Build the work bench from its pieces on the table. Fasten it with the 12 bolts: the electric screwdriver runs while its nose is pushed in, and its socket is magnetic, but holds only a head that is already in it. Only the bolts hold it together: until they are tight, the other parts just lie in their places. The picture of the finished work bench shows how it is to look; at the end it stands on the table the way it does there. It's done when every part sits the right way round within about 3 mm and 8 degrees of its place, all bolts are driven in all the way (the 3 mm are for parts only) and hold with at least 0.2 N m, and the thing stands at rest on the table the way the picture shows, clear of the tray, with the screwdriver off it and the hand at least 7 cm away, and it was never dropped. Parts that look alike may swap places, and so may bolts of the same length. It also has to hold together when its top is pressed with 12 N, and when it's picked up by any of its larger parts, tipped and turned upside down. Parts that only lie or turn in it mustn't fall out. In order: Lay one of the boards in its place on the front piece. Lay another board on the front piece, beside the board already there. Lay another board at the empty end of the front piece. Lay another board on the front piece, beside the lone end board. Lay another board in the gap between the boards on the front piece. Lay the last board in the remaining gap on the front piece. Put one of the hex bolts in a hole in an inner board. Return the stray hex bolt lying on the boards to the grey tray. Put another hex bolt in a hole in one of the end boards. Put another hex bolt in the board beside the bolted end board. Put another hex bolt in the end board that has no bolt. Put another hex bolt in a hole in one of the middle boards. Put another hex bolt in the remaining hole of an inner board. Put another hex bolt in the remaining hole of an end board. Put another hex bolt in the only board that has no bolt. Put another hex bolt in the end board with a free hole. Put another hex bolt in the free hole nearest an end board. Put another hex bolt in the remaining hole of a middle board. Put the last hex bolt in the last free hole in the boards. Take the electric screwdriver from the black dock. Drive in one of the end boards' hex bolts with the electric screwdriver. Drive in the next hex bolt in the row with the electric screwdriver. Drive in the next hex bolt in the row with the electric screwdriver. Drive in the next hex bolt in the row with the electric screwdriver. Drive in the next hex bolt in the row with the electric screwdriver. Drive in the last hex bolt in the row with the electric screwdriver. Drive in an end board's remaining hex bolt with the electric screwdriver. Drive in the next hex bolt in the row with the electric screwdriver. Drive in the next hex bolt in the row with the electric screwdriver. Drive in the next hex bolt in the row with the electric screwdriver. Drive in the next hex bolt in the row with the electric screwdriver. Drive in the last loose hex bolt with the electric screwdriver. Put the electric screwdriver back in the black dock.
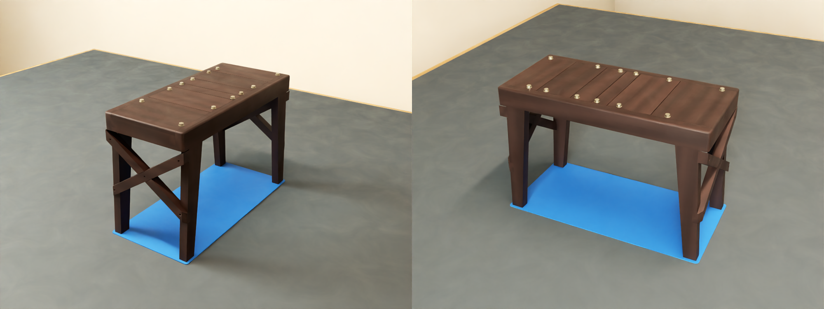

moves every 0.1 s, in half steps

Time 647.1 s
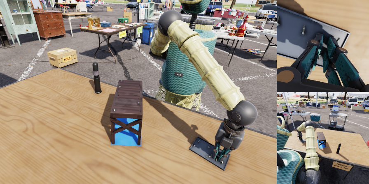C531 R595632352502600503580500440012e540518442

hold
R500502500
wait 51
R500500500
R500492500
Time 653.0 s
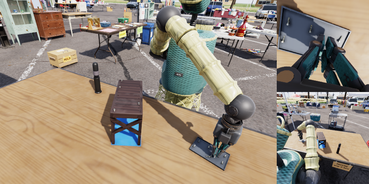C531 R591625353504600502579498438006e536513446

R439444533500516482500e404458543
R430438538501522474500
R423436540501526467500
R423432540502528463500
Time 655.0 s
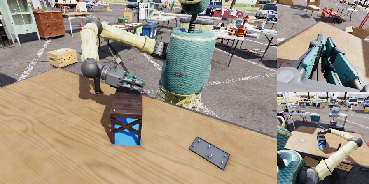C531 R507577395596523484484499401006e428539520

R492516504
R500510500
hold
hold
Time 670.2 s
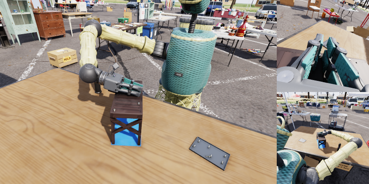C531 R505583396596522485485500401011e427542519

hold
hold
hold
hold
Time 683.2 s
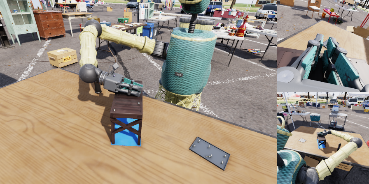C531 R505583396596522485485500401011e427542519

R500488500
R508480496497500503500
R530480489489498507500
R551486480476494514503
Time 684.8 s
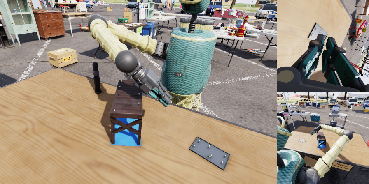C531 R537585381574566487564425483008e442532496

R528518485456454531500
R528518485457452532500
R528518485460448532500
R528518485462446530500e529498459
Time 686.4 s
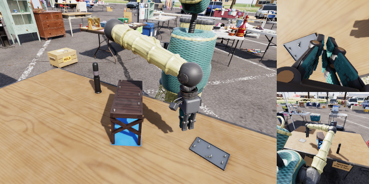C531 R559608366514599496474508596008e474533459

R531548479497434526500e558518452
R534554478499440523500
R527558481500456516500
R519552487499472510500e532526472
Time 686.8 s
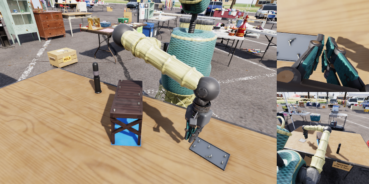C531 R565617362500600498438502578008e486537450

R509540495
R504524498499496502500
R500510500499500502500
R502502501
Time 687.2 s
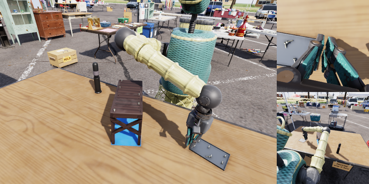C531 R567625361497600497431500572008e488540447

hold
hold
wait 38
R503504497
R505512494
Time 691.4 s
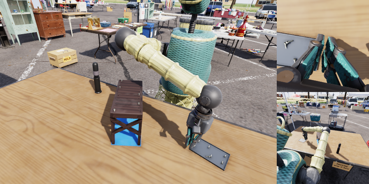C531 R567625361496600497431500573008e488540447

R508520491
R508524491
R507520495500498500500
R503512497500494500500e498514496
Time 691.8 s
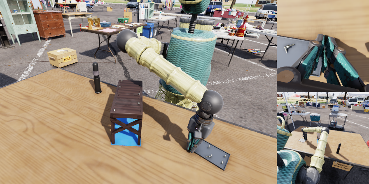C531 R569630359497600498431499572008e490542445

R503504497500486500500
R505502494500478500500
R512500492500466500500
R515498492500456500500e504516493
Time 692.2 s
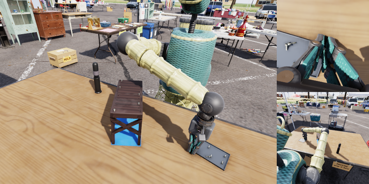C531 R569631358497600497422499563008e491545444

R518500491500450500500
R518500491500446500500
R518500494498448499500e504518493
R518500497498454499500
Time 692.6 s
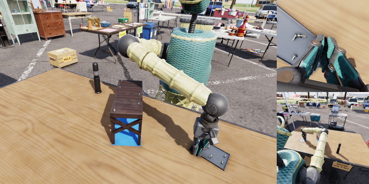C531 R574630356498600496403499525008e492548442

R513500497500464500500
R510494498500476500504
R503490503497490500500
R494486508492502501500
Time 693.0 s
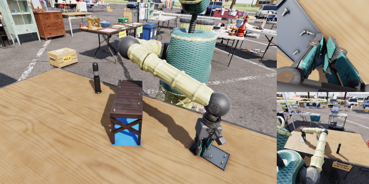C531 R576630356499600495400499506012e492549442

R486486514485512503500e472478521
R481490520480518502500
R480494517482518500500
R485494511486514501500
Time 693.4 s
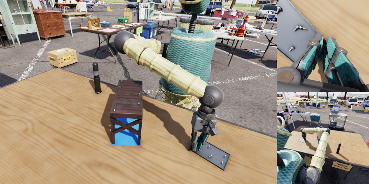C531 R572628359497599484401500515012e486543447

R495498506
hold
R499500502
hold
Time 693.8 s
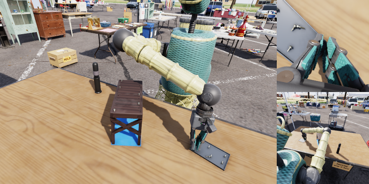C531 R571627360496598480402500520012e485541448

hold
hold
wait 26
R501500498
R507500495500498500500
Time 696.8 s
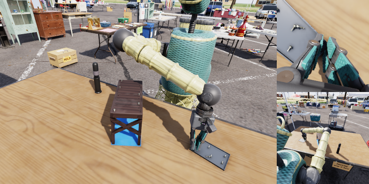C531 R571627360496598480402500519012e485541448

R512502489500496500500
R518504484499492502500
R520506483499488502500
R516512487500492500500e509518489
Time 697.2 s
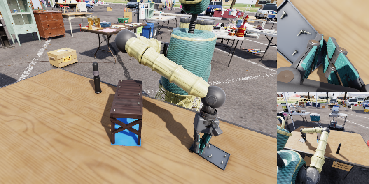C531 R575628357497598480401499513012e489542446

R508514494500496500500
R501512498
R500508500
hold
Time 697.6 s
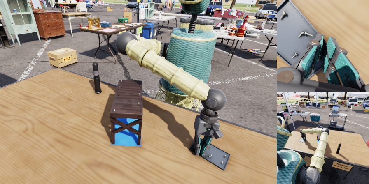C531 R575631356497598480401499512012e489545445

hold
R500502500500500500488
hold
hold
hold
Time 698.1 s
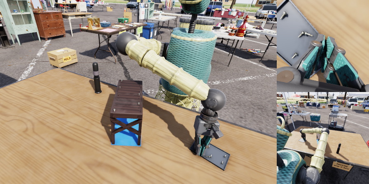C531 R575631356497598480401499512006e489545445

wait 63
R500500500
R500494500
R497484500
R489464504499508494500
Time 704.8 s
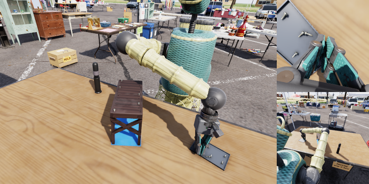C531 R575628356497598480401500513006e489544445

R478450508501516490500e468486523
R461440512504532480500
R452436514506548471500
R450436516510558466500e433494546
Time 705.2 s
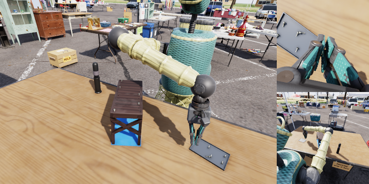C531 R566615359508598481410515540006e479540452

R456442515513560466500
R460452511515560466500e444504539
R463454510517560467500
R464458512520560467500e454506537
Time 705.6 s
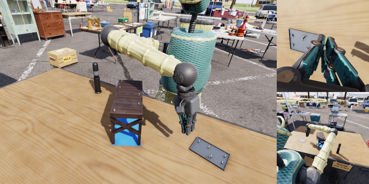C531 R558604362525596485442527577006e467540461

R465460510523560467500
R465464510524558468500
R468464510527556468500e462508533
R470464511531556469500
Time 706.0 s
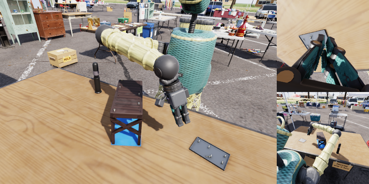C531 R551596364542590488488519597006e458541469

R468466510533554470500
R470468508534552471500e468510528
R470468508537552471500
R467472509540552471500
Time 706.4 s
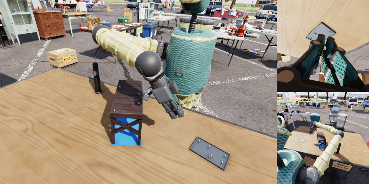C531 R544590366555583491524494597006e452542475

R468470510540550471500
R468472513543548471500e475510526
R467474512547546472500
R465474510549542473500
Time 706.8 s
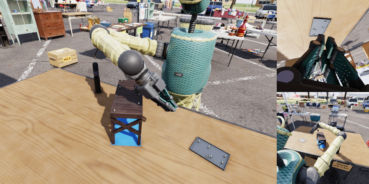C531 R536583368570571494554453570006e447543481

R465474510550540474500
R465476510552540475500e481510523
R464478512553538474500
R461480512556536474500
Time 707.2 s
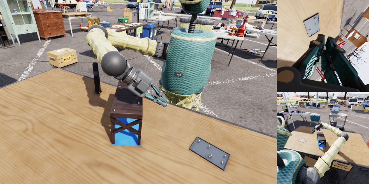C531 R528578371581558497556422528006e443544486

R461480512557534475500
R460484511559532476500
R459486512559528476500e485512518
R456488513560526477500
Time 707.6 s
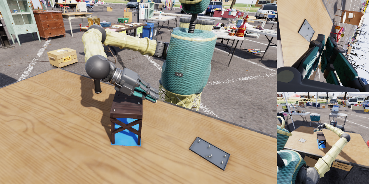C531 R519575374590543500542412478006e439545490

R453490513562524476500
R453490513563522477500
R453494513563518477500
R450496513565514479500e488516511
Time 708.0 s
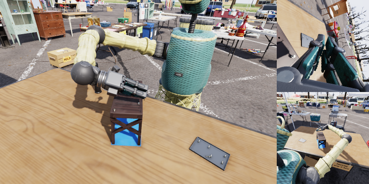C531 R509573376596527502521428434006e437546494

R446500515566512477500
R440502515568510478500
R436506517566508480500
R431508518564506480500
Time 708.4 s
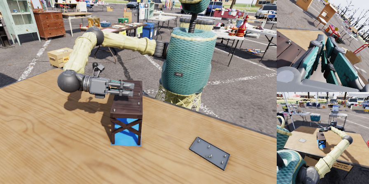C531 R495574380599511504507468406006e434549496

R425512518562502482500
R428516518550500484500e492526506
R442520514535500490500
R465522510518498494500
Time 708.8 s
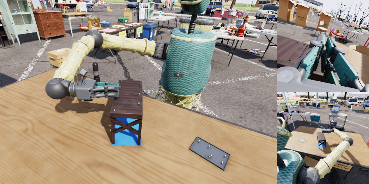C531 R481577383600500504504498400006e433554498

R489520504
R503514500
R503504500
hold
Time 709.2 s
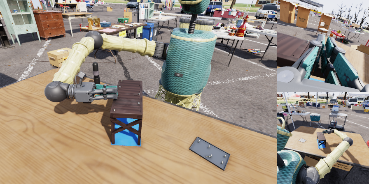C531 R480580384600499505505501400006e432555498

hold
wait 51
R502502501
R502506501
R500506500
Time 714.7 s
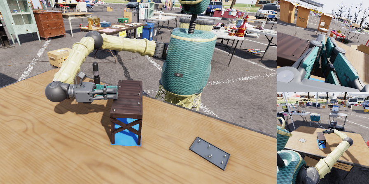C531 R480580384600499505505500400006e432556498

R500506500
R503504500
R503504500
hold
